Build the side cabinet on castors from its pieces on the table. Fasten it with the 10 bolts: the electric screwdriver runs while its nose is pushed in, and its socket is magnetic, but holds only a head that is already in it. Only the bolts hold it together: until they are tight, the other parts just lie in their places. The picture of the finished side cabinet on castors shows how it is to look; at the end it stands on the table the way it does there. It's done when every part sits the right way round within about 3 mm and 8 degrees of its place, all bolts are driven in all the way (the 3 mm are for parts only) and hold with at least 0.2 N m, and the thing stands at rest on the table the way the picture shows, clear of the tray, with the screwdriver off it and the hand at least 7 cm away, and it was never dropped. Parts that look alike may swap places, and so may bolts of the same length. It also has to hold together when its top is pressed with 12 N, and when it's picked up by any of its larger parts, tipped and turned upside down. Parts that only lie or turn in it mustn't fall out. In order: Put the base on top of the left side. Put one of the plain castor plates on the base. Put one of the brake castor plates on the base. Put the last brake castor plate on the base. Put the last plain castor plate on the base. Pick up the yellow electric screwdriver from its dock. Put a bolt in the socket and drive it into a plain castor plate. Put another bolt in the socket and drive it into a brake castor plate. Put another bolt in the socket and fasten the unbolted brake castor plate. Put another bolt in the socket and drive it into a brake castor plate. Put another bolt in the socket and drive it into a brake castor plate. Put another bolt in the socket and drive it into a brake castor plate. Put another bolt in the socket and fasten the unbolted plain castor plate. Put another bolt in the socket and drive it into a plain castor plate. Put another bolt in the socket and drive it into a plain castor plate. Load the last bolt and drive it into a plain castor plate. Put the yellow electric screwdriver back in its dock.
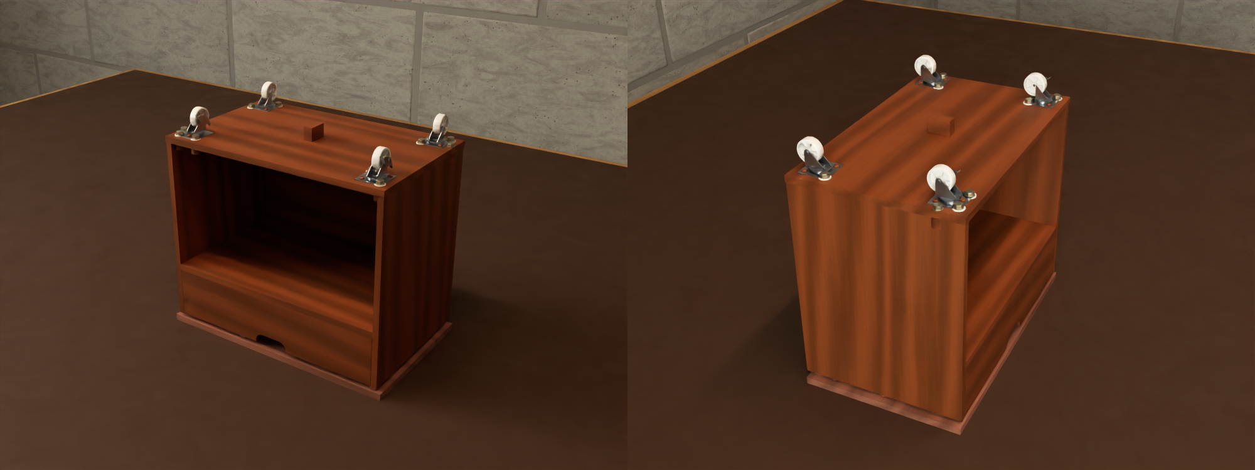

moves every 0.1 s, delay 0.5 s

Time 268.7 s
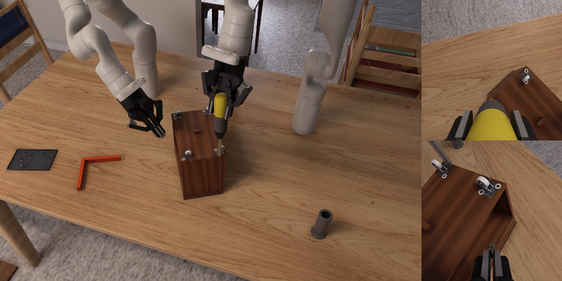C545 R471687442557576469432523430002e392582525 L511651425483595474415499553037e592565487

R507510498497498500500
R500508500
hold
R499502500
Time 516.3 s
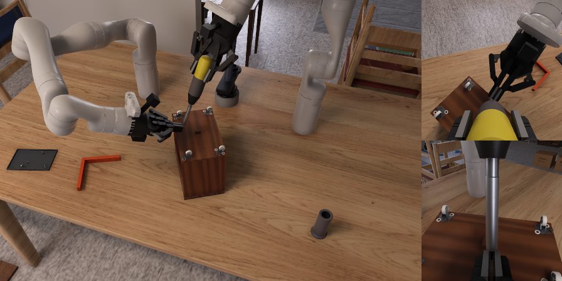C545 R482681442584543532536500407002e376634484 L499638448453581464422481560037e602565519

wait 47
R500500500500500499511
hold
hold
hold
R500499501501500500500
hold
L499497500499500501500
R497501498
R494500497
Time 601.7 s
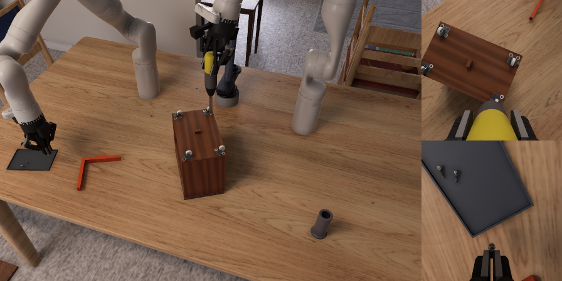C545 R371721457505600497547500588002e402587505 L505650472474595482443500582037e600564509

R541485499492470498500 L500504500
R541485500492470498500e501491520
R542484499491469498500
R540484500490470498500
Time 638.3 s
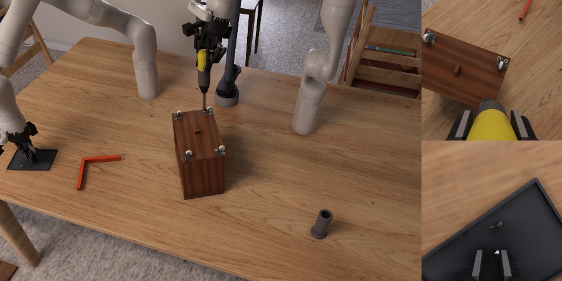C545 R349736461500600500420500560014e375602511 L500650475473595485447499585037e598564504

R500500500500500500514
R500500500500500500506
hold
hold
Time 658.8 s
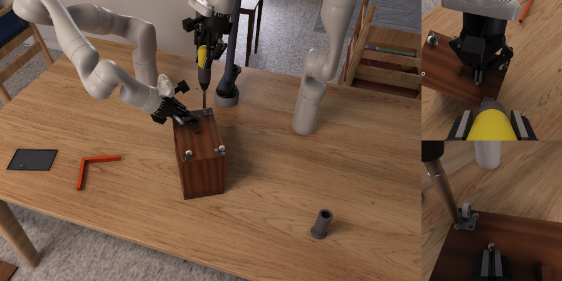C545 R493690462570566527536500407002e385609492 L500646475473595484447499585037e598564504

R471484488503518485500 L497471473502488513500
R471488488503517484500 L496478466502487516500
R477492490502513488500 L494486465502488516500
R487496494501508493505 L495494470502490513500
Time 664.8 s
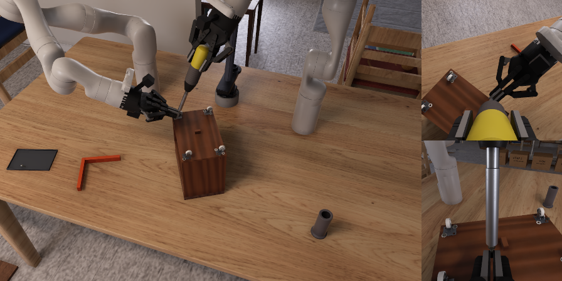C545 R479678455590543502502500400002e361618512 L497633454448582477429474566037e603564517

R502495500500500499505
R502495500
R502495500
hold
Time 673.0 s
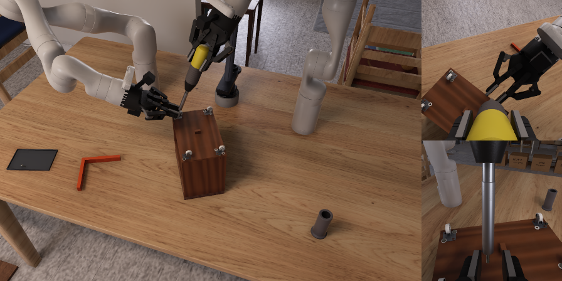C545 R480676455590543502502500400016e361617512 L497633454449583477429474566037e603564517

R469498500504502503500 L504499495500499498500
R462500500508504505500 L508500488501498496500
R456504500512507508500 L513501476501497493500
R453509500515509511500 L520504466501495489500
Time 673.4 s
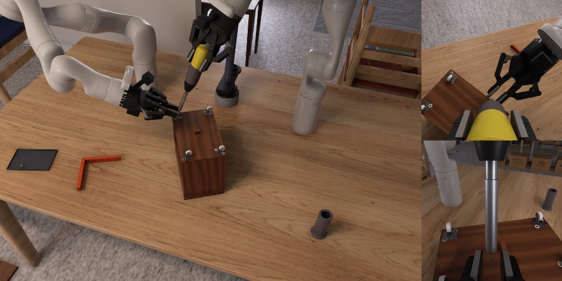C545 R478676455590543502502500400017e361618513 L497633454448582477430474566037e603565518

R452512501517510512500 L524504462501493486500
R453515501517511512503 L525506462502493486500
R453517500516512512500 L522510466501494487500
R454519500515512512500 L519516471500494488500
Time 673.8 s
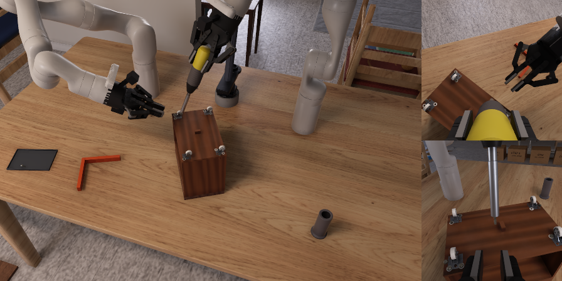C545 R465675454589546501498506400017e360614520 L498633452451584476428476565037e602564516

R453519502514513512500 L512516482500496492500
R453518502514513512500 L506514490500498496500
R452518502514514513500 L502510497
R454518502513515512500e508493498 L500506499
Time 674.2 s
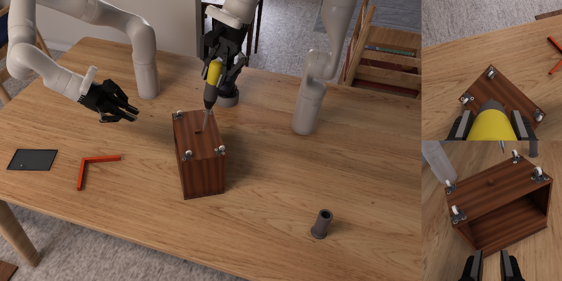C545 R447679455581559501483525405017e364605526 L507635438467591475420487559037e597564502

R454518502512515512500 L500502501
R454519502511516513500 L500500501
R456519501510516513500
R455520501509516512500
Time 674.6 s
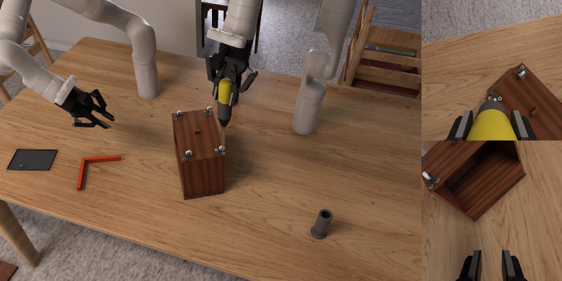C545 R424688455568573500457541419020e369599527 L514642428483595475415499553037e593565492

R455521501509517512500
R454521501508518512500
R455520500507518513500
R453520501507518513500
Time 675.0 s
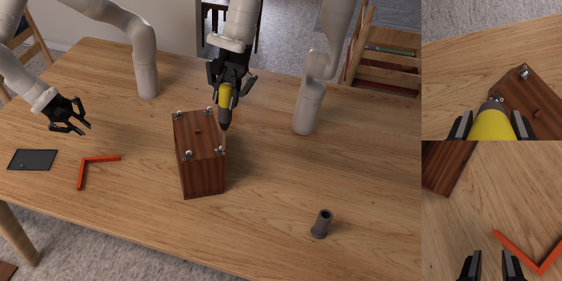C545 R404696455554584501433544440020e372597526 L514645427483595474415499553037e593565492

R454521502506518512500
R454522502504519512500
R457523501504519513500
R460524499503519513500
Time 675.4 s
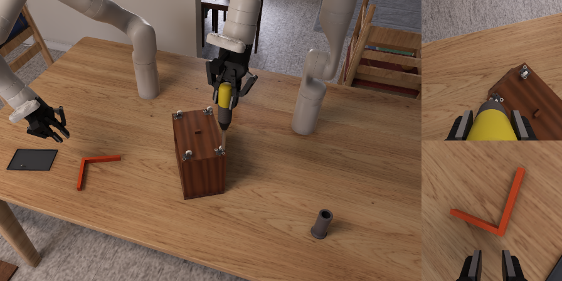C545 R384705456539592501414537466020e374596522 L514644427483595474415499553037e593565492

R462527499502518512500e500508488
R465526500501517511500
R476522499501513509500
R487516499500508506500
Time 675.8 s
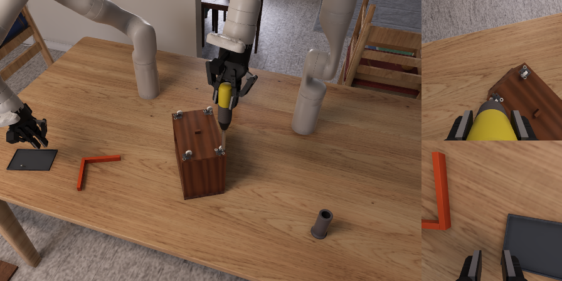C545 R364714456522597500403522495020e375598518 L514644427483595474415499553037e593565492

R495508499499504503500
R499503501
R501500500500500501500
hold
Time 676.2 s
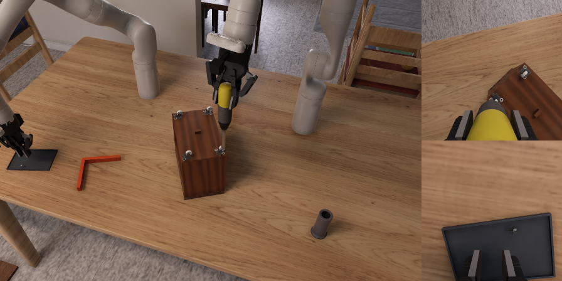C545 R347725456506600500403506522020e375601513 L514644427483595474415499553037e593565492

hold
hold
hold
hold
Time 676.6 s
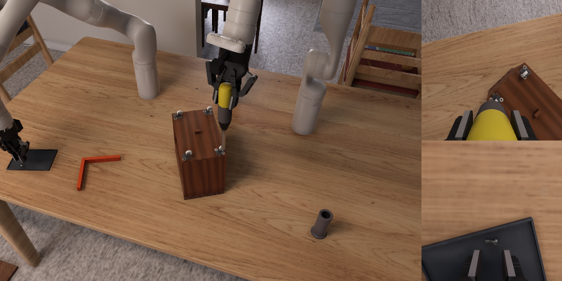C545 R343729456501600500405501530020e375602510 L514644427483595474415499553037e593565492

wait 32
R500501500
R500503500
R500506501 L501501500
R501510501500499500500 L501503500
R500513501 L501505500
R500512501 L500505501
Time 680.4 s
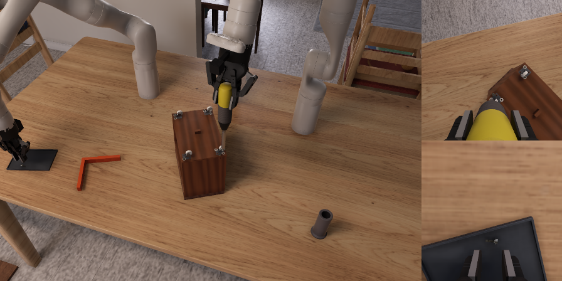C545 R343729456500600500405500530020e376602510 L514644427483595474415499553037e593565492

R500509500 L501506501
R500506500 L500504500
R501505501
R500502501
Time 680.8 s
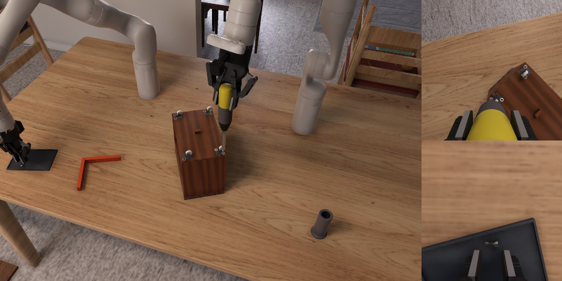C545 R343731456500600500404500530020e375603509 L514645427483595474415499553037e593565492

R500501500
R500500500500500500490
hold
hold
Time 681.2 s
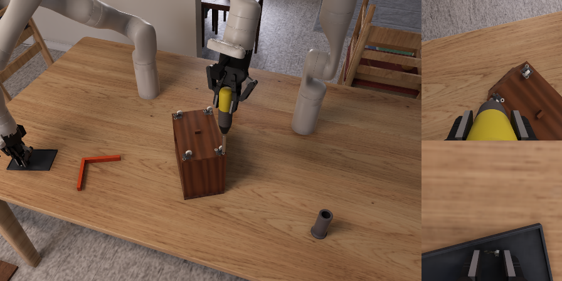C545 R343736456500600500404500529020e374605508 L514648427483595474415499553037e593565492

hold
R500500500500500500494
hold
R500500500500500500494
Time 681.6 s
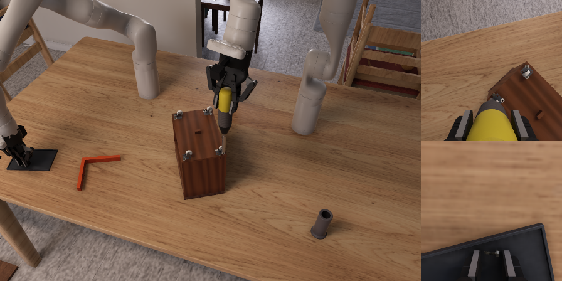C545 R343736456500600500404500529020e374605508 L514648427483595474415499553037e593565492

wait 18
R500499500
R500498501 L500500500
R500495503 L500501500
R500495506 L501502500
R500497508 L501502501
R501500509 L500503500
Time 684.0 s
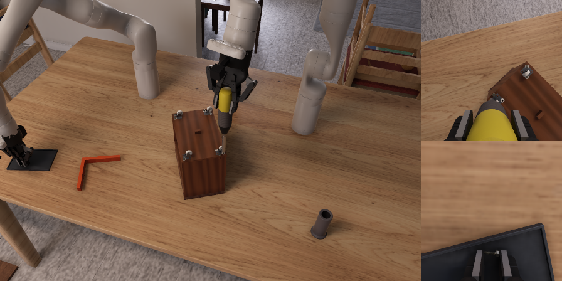C545 R343736456500600500404500529014e374605508 L514648427483595474415499553037e593565492

R500503506 L500504500
R500505503 L500504500
R500505501
R501503500 L500504501
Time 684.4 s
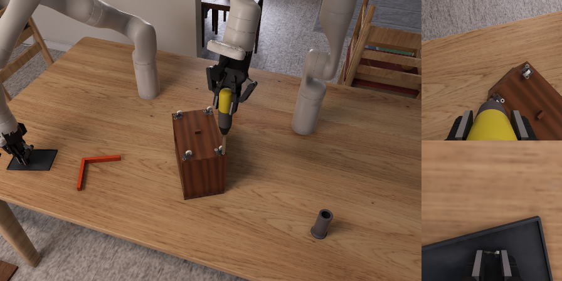C545 R344735458500600500404500529014e374604509 L514649427483595475415499553037e593565492

hold
L500504500
hold
L500504500
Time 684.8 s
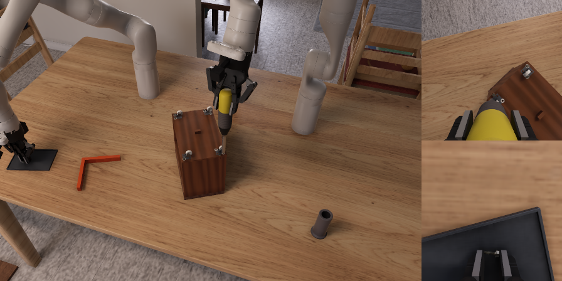C545 R344736460500600500404500529014e374603511 L514649427483595474415499553037e593565492

R500501500
hold
hold
hold
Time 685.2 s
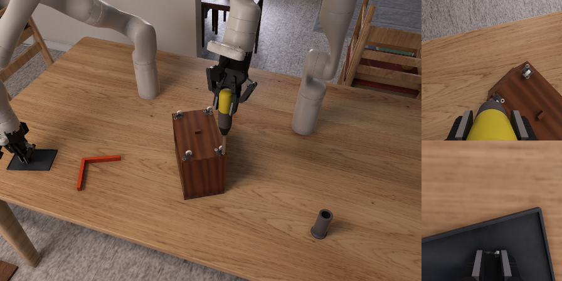C545 R344736460500600500404500529014e374604510 L514649427483595474415499553037e593565492

hold
hold
hold
hold
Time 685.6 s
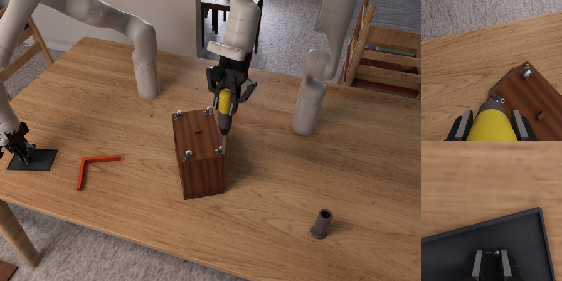C545 R344736460500600500404500529014e374604510 L514650427483595474415499553037e593565492

hold
hold
hold
hold
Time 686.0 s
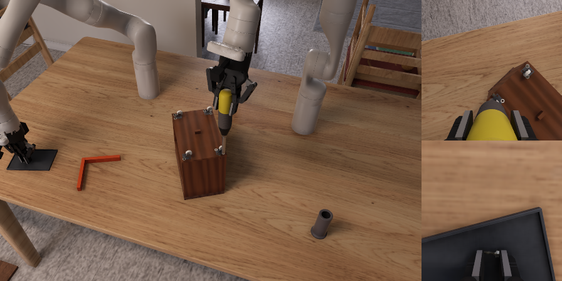C545 R344736460500600500404500529014e374604510 L514650427483595474415499553037e593565492

hold
hold
hold
hold
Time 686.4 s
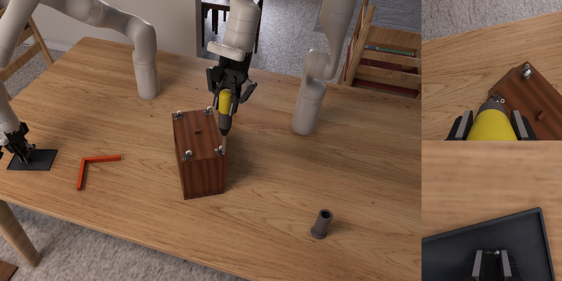C545 R344736460500600500404500529014e374604510 L514650427483595474415499553037e593565492

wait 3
R500501500500500500514
R500501500500500500505
hold
hold
R500500500
R500498500
R500495500500502500500
R500490500500506500500
R500490500500512500500
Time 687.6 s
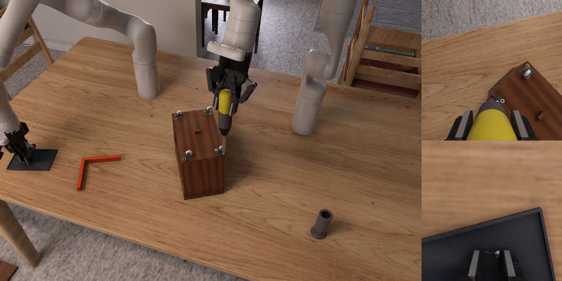C545 R344736460500600500404500529020e374604510 L514650427483595474415499553037e593565492

R500493499500519500500
R500495499500524500490
R501495498500527500500
R501496499500528500500
R501498499500528500500
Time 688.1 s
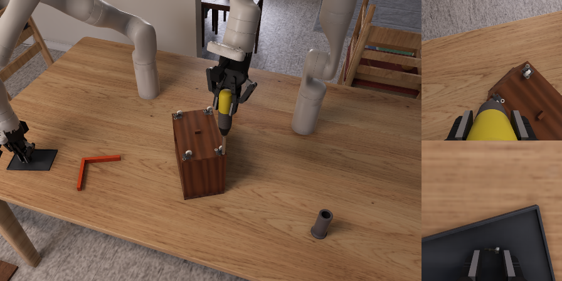C545 R344734460500600500406500533020e375602511 L514650427483595474415499553037e593565492

R501497499500528500500
R502497498500527500500
R501497498500527500500
R501498498500528500500
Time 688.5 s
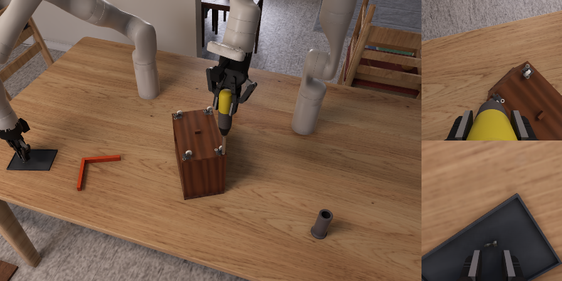C545 R344732460500600500422500563016e379600509 L514650427483595474415499553037e593565492

R501497497500528500500
R502497497500527500500
R501499498501526500500e507501493
R501500498501525500500
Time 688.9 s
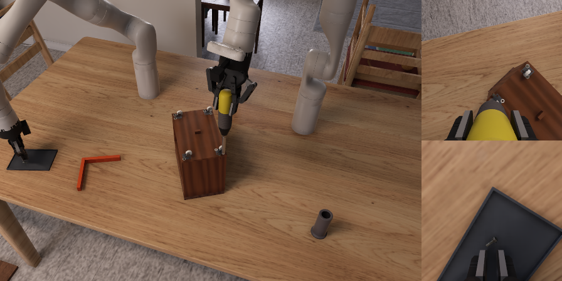C545 R345730459500600500455500589009e383599505 L514650427483595474415499553037e593565492

R500501498500521500500
R501501499500514500500
R500501501500508500500
R501501500
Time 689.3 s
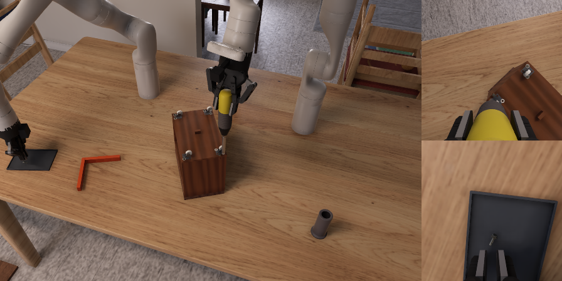C545 R345729458500600500496500600009e387599502 L514650427483595474415499553037e593565492

hold
hold
hold
hold
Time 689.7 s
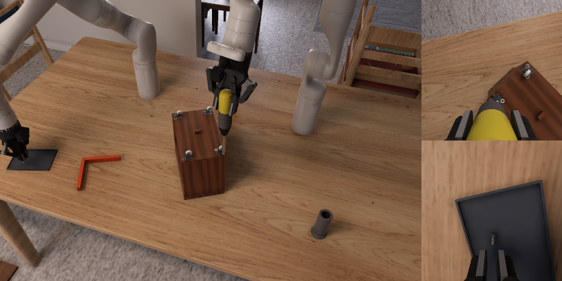C545 R345729457500600500525500597009e390599499 L514650427483595474415499553037e593565492

hold
hold
hold
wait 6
R500502500
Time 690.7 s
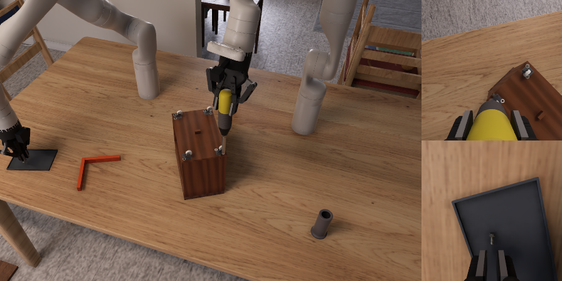C545 R346730458500600500529500596009e390599499 L514650427483595474415499553037e593565492

R500504500500501500500
R500509500
R500512500500502500500
R501512501
R501510500500501500500
R500507499
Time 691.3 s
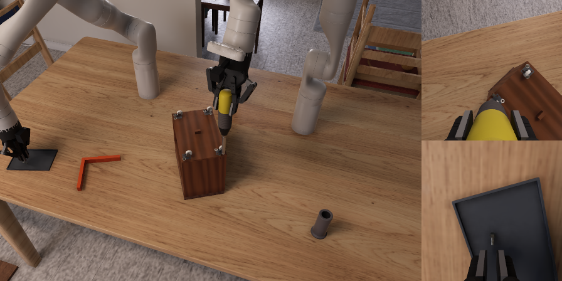C545 R346730458500600500529500596009e390599499 L514650427483595474415499553037e593565492

R499505500
R499502500
R500502500
R500502500500500500495
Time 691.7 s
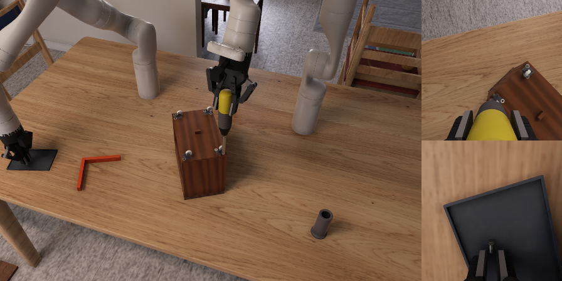C545 R346734458500600500531500595009e389601497 L514650427483595474415499553037e593565492

R500502500500500500495
R500502500500500500495
R500502500500500500490
hold
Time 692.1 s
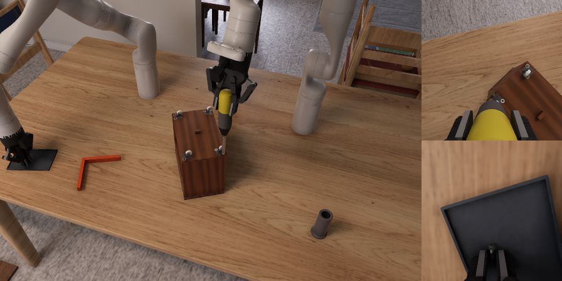C545 R346736458500600500532500595009e388603496 L514650427483595474415499553037e593565492

hold
hold
hold
hold
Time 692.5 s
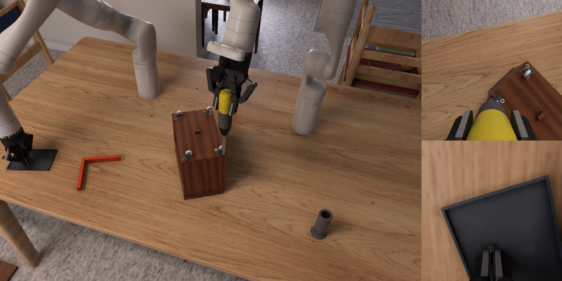C545 R345736458500600500532500595002e388603496 L514650427483595474415499553037e593565492

hold
hold
hold
hold
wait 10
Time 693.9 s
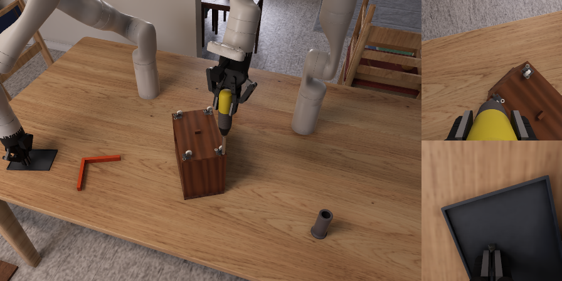C545 R345736458500600500532500595002e388603496 L514650427483595474415499553037e593565492

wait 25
R501499501
R501495501
R502486500500499499500 L501504500
R505477498499496499500
R513471497498490498500
R524469497497484497500 L500503500
R532468495496480496500 L500504500
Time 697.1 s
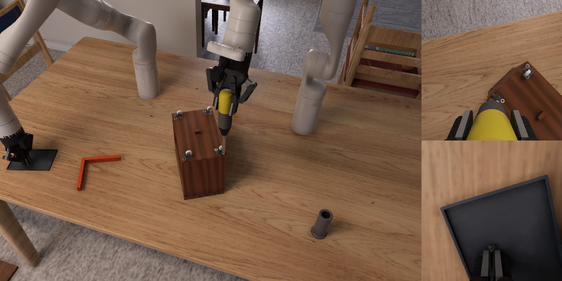C545 R346736458500600500532500595002e388602497 L514650427483595474415499553037e593565492

R537470494495478496500
R542474494494477495500
R544475493493476496500 L500504501
R544476493493477496500
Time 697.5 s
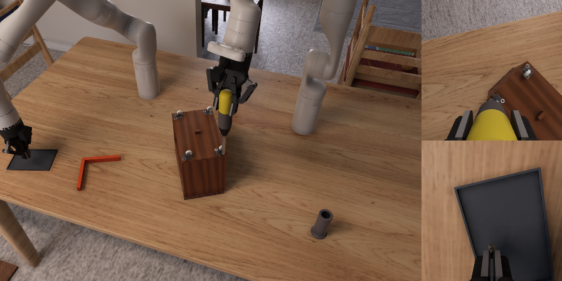C545 R350726457502600498521502598002e390597501 L514650427483595474415499553037e593565492

R543476492492477496500
R543478492492477497500 L500504500
R544478492491477498500
R545480493491478498500
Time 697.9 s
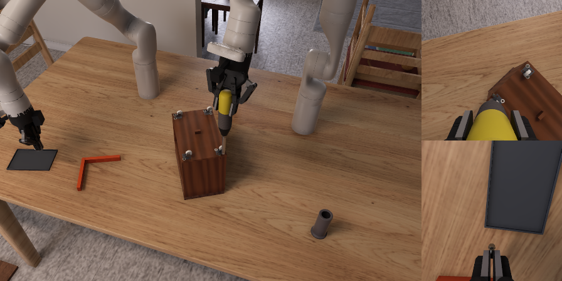C545 R367714455510599492488509599002e395587510 L514650427483595474415499553037e593565492

R546482493491478498500
R548483493490478498500e505492517 L500504500
R546483494489478499500
R546484494489478499500 L501504500
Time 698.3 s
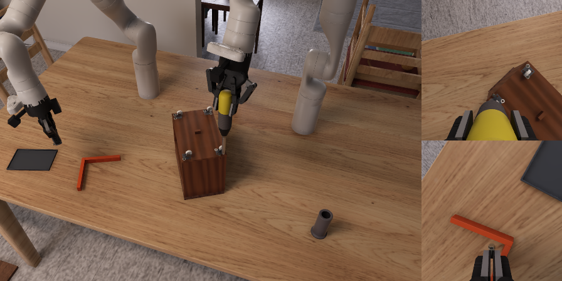C545 R383705452517598486459520589002e400580519 L514650428483595474415499553037e593565492

R548485493489478499500
R549486493488479500500
R550487494487479500500 L500504501
R550488493487480501500 L500505501
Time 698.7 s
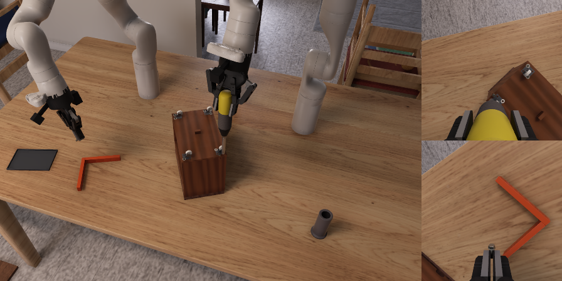C545 R404696449525595480433532567002e404576527 L514650427483595474415499553037e593565492

R548489491487480501500
R549489490486480502500
R549491491486480502500
R550493492485481502500
